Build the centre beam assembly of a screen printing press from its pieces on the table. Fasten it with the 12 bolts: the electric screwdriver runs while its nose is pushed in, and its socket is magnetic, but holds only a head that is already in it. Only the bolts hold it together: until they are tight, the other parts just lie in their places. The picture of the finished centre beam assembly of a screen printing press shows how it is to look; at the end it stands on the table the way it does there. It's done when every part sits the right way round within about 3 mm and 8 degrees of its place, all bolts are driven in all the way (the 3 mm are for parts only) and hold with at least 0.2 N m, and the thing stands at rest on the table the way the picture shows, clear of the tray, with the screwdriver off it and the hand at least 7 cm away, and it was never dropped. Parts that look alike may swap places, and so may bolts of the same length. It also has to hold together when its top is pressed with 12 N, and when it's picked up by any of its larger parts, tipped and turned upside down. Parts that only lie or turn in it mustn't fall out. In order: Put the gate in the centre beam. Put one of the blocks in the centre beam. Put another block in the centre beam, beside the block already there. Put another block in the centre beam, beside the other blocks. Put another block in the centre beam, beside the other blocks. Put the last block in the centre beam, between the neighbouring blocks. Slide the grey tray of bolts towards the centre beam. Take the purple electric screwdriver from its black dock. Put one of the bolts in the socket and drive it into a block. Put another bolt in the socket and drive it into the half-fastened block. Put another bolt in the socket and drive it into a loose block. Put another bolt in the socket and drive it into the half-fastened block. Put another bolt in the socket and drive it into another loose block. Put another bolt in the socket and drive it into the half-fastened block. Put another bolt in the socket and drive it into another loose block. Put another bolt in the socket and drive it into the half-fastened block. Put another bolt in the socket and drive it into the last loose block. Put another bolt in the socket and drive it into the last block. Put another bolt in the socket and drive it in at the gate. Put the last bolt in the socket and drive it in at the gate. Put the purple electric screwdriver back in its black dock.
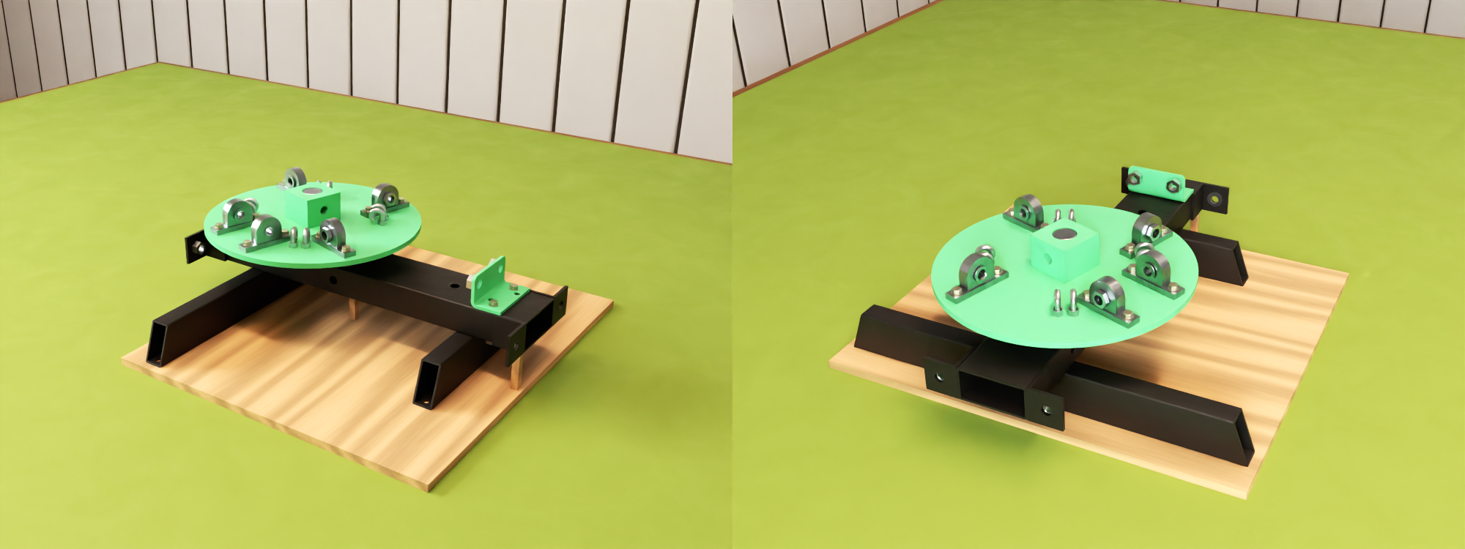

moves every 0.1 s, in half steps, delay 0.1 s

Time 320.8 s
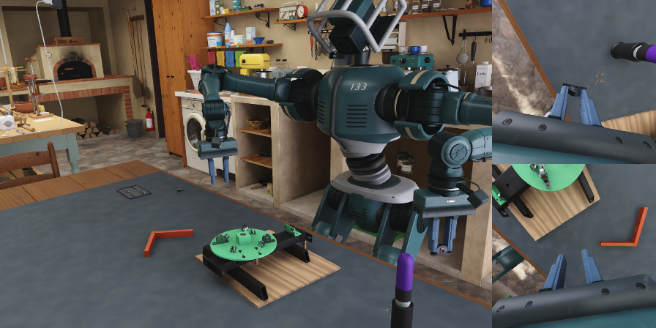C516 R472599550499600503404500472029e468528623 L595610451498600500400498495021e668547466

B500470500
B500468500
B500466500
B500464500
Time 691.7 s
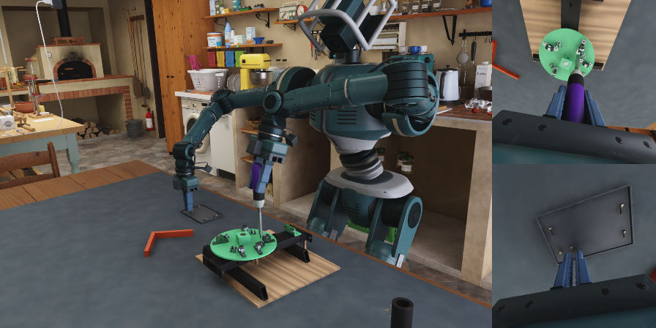C516 R441642600498600498555499416007e475553659 L500589495470594481547498412029e576523461

hold
hold
hold
hold
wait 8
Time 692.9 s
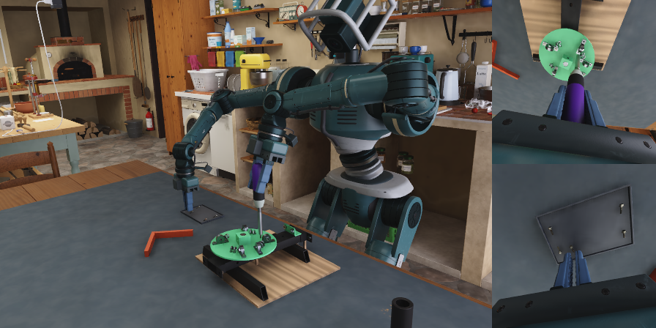C516 R441642600498600498555499416007e475553659 L500589495470594481547498412029e576523461

hold
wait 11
R500502500500496500500 L501502499
R501504499500490500500 L501508499
R501508499500482500500 L500512500
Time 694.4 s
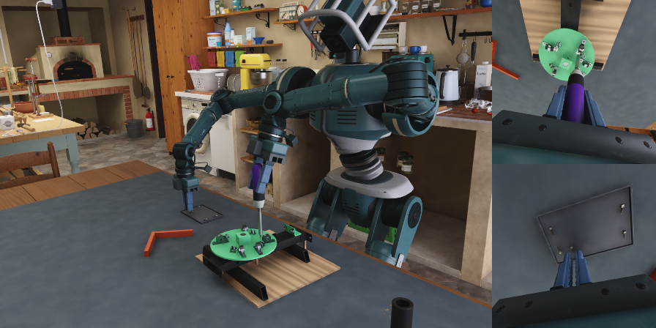C516 R441642600498600498557499418007e475553659 L500589495470594481547498412029e576523461

R500510500500478500500 L499510501
R501512501500482500500 L499508501
R501512501500488500500 L500504500
R501510501
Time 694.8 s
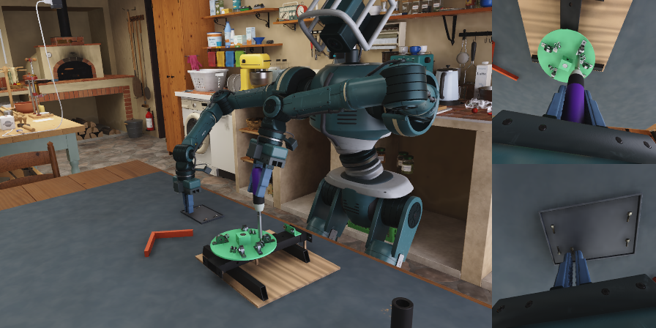C516 R442644600498600498567499426007e474554659 L500591495470594481547498412029e576524461

R500508500 L500500500
L500502500
L500502500
L500504500
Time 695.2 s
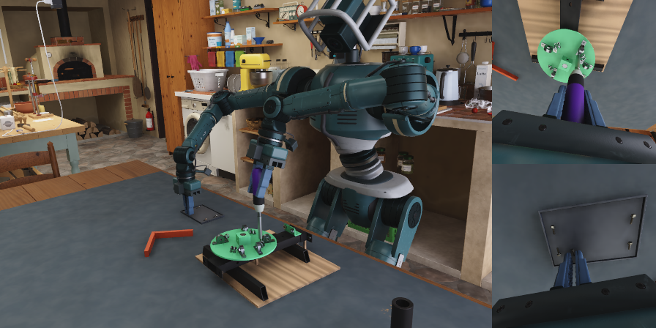C516 R442645600498600498568500427007e474555658 L500591495470594481547498412029e576524461

R501502499500500500493
hold
R500502500
hold
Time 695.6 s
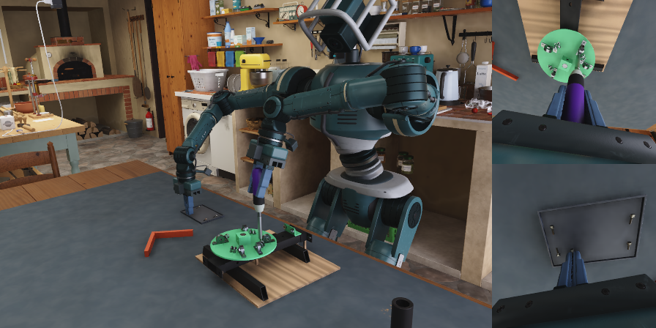C516 R442645600498600498568500427001e474555658 L500592495470593481547498412029e576524461

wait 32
L500500500
L500498500
L500496503
hold
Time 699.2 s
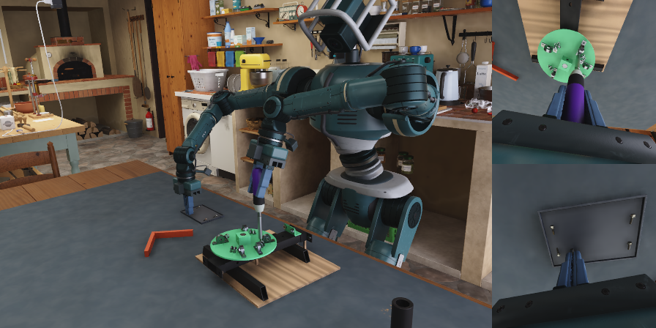C516 R442645600498600498568500427002e474555658 L500591495470594481547498412029e576524461

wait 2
L500500500
L500502500
hold
L499502501
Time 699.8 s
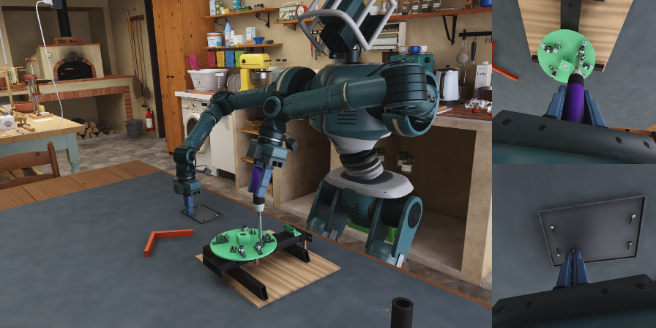C516 R442645600498600498568499427002e474555658 L500591495470594481547498412029e576524461

L499502501
L500502500
L500502500
hold
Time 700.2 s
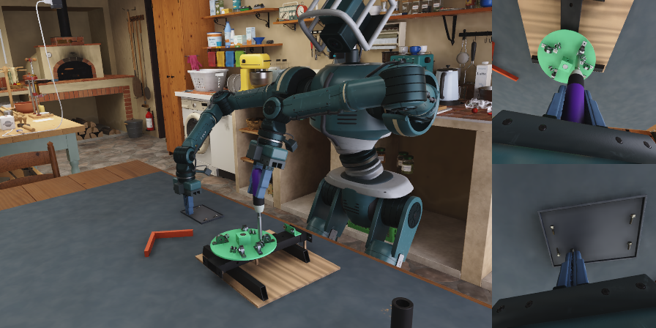C516 R442645600498600498568499427002e474555658 L500592495470594481547498412029e575525461

hold
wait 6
R500494500 L501500501
R500486500
R505466491497506494500 L500504500
